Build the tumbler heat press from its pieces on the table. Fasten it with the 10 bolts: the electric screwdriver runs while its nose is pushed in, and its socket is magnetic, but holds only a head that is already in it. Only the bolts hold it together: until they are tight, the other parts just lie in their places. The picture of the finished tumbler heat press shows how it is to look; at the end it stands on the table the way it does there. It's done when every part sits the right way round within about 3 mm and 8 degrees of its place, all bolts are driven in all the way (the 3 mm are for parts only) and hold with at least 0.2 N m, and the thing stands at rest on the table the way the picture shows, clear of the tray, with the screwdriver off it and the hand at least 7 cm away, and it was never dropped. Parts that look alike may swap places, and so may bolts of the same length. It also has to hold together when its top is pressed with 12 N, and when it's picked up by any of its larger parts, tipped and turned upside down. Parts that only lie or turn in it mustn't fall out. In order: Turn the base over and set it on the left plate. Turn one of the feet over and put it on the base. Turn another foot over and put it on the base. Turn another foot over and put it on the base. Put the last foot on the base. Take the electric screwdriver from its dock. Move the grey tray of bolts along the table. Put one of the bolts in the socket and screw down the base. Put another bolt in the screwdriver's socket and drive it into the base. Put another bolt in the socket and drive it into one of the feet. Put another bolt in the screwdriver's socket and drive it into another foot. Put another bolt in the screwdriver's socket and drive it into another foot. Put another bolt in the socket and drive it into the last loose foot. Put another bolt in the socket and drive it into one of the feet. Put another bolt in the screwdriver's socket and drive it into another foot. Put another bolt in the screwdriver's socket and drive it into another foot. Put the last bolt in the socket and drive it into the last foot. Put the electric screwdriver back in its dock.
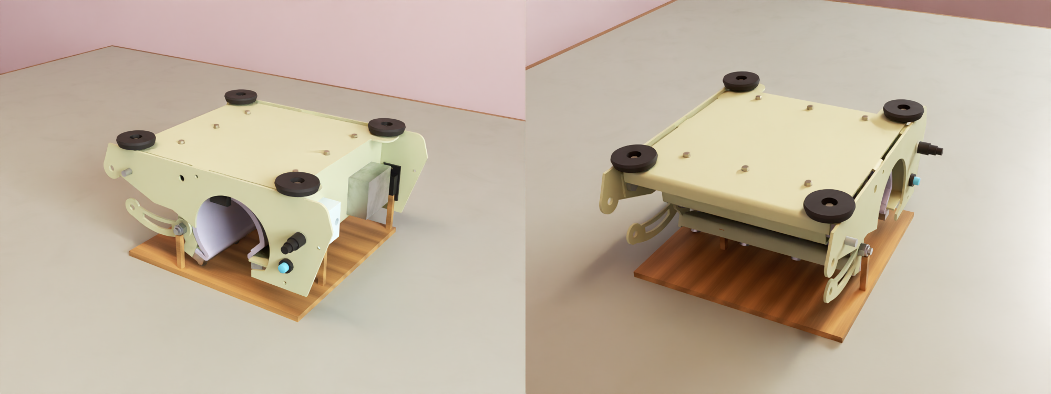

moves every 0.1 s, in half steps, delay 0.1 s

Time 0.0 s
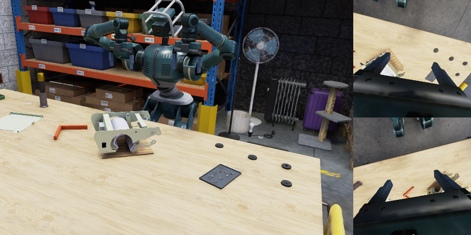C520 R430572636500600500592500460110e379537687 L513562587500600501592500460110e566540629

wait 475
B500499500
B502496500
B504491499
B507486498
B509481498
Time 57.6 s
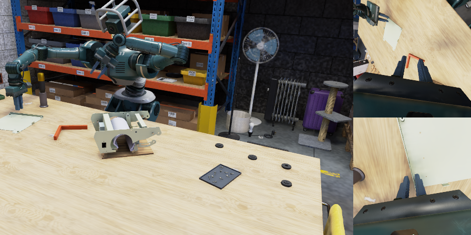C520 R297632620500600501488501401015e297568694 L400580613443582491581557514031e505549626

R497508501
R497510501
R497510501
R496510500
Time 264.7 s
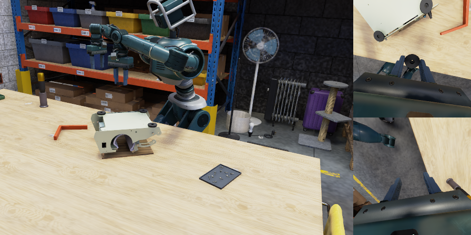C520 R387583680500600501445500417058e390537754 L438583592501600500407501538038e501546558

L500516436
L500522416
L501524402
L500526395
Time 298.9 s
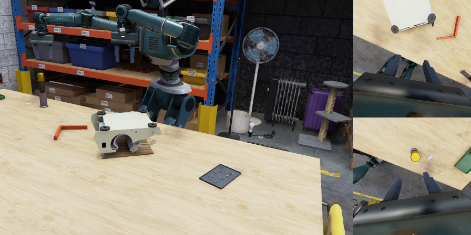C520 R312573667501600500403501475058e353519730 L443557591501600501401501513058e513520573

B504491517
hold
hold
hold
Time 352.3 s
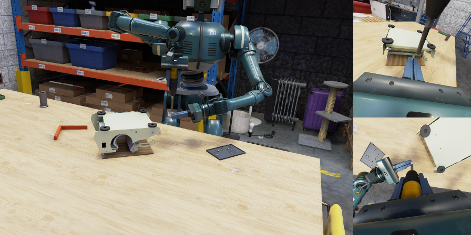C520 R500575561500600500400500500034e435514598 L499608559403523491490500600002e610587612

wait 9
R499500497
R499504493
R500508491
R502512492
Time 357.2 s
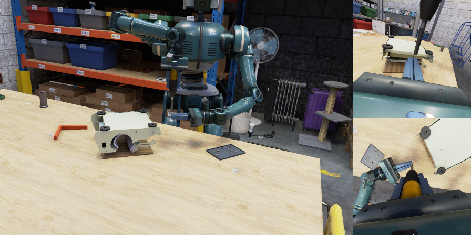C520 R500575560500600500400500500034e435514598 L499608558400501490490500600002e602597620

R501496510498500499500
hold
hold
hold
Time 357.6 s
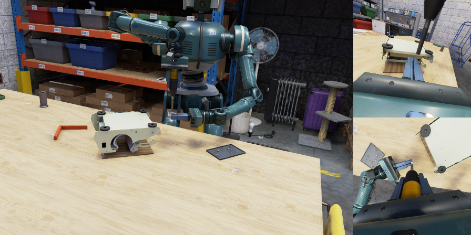C520 R500575561500600500400500500034e434513598 L499608559400501490490500600002e602597620

hold
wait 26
L499500502500500504500
L497500501499500511500
L498500499499500515500
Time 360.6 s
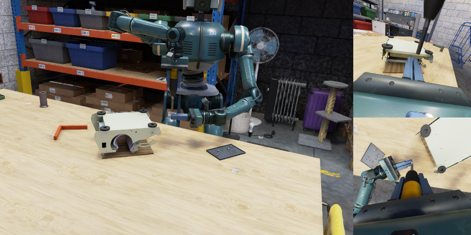C520 R500575561500600500400500500034e434513598 L499608559400499491491500600002e602597620

L498498499499500515500
L500498500499500511500
hold
hold
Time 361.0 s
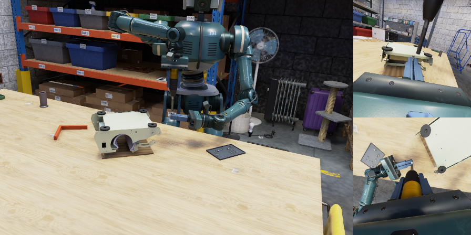C520 R500575561500600500400500500034e434513598 L499608558401490491491500600002e597600623

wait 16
R500500500
R498502495
R498504492
R499508490
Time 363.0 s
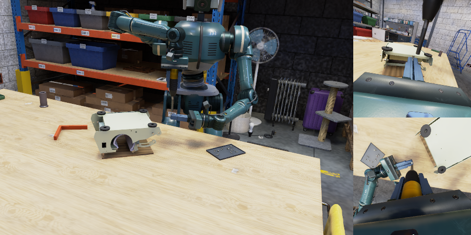C520 R500575561500600500400500500034e435514598 L499608558401490491491500600002e597600623

R498510492
R498512495
R498512499
R498514499
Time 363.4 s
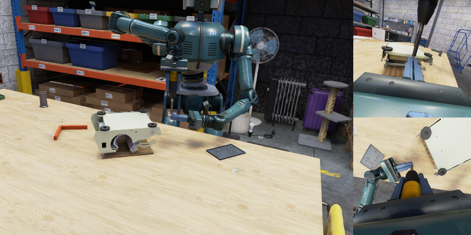C520 R499577559500600500400500500034e435515597 L499608558401490491490500600002e597600623

R499516502
R499514502
R499512502
hold
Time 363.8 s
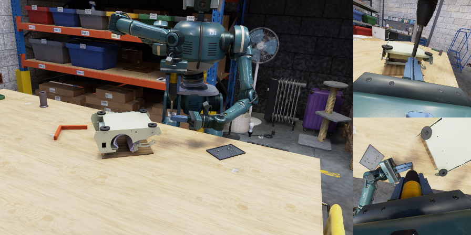C520 R499579559500600500400500500034e435516597 L499609558401491491491500600002e598600623

hold
R500504500
R500500500
R500496500
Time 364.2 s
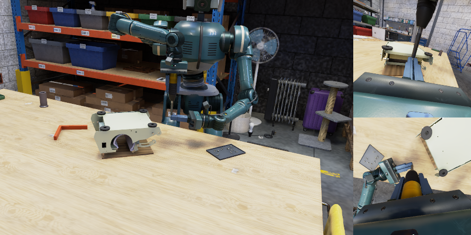C520 R499579559500600500400500500034e435516597 L499608558401491491491500600002e597599623

R499494502
R499496502
hold
hold
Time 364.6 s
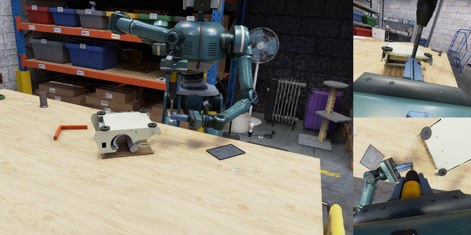C520 R499578559500600500400500500034e435515597 L499608558401490491491500600001e597599623

hold
hold
hold
hold
R500500500
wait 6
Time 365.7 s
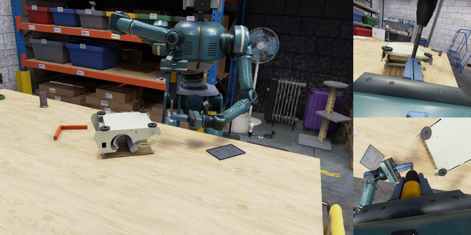C520 R499578559500600500400500500034e435515597 L499608558401490491491500600001e597600623

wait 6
L500500500500500500514
L500500500500500500507
L500498500500500500506
hold
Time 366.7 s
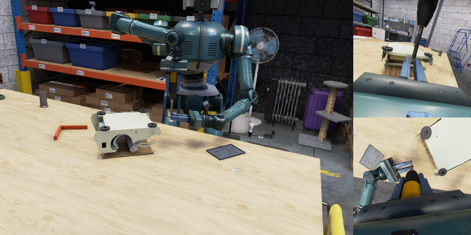C520 R499578559500600500400500500034e435515597 L499608558401490491491500600008e597599623

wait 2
R500496500
R502490501
R502480501
R500472500
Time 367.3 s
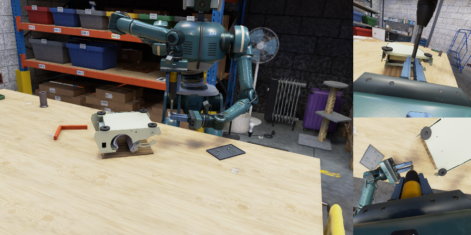C520 R499578559500600500400500500034e435515597 L499608558401490491491500600008e597599623

R492468498 L504502502502500496500
R478472495 L512502502502500488500
R457478490 L526502503501500478500
R434488483e463496526 L540506501498500462500
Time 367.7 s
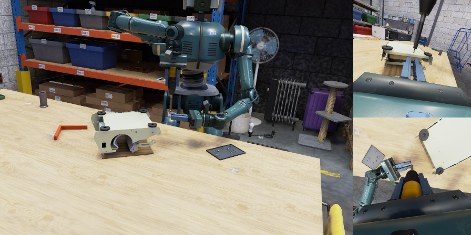C520 R496572558500600500400500500034e432513600 L500608559401496491491499600008e603598621

R415496476 L555512500495502451500
R406502476 L566518492487506445500
R401504476 L575526484481510442500
R402504474 L577532476474514443500
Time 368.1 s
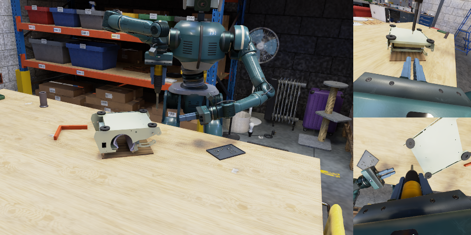C520 R478571554500600500400500500034e423515606 L512611558405531492494509599008e620582612

R404504475 L581538473470518443500
R403504477 L579540472471524445500e519434465
R401502478 L581540469473526444500
R401504478 L581538469475530445500
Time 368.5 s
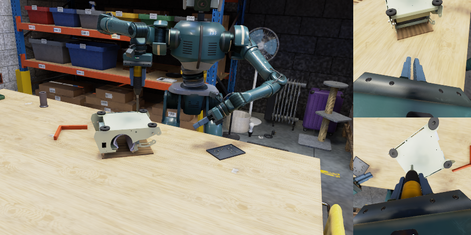C520 R460573549500600500400500500034e417517611 L527618553421561494512526596008e625572607

R403506477 L583536472478532445500
R416510479 L584534475482534445500
R430514482e494504506 L585532473484536446500
R449516488 L586532472488538446500
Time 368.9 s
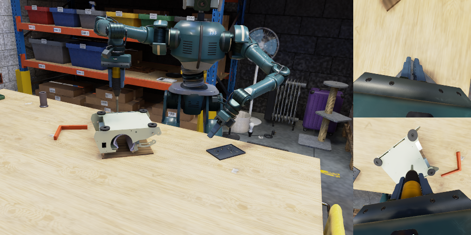C520 R440574544501600500400501500034e413520615 L545626547450587496545529584008e624562601

R472514494 L583532472492538448500
R488512498 L575528475496536452500
R497508501 L564524478499532461500
L544518485500522470500
